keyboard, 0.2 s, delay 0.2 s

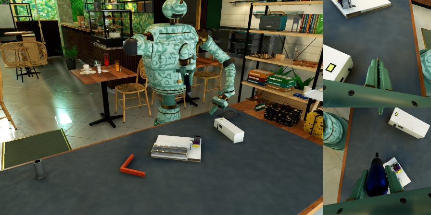R 155 398 1323, 17 98 10, 84 -9 -54, 35. L 344 661 1466, -65 64 -40, -53 -1 85, 2. Base. Camera 1505, 0 39 92, 100 0 0

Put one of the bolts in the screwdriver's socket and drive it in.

R> d22 f23 w18 i2 e4 l1 x10 L> a20 r6 s16 k1 j1 z3
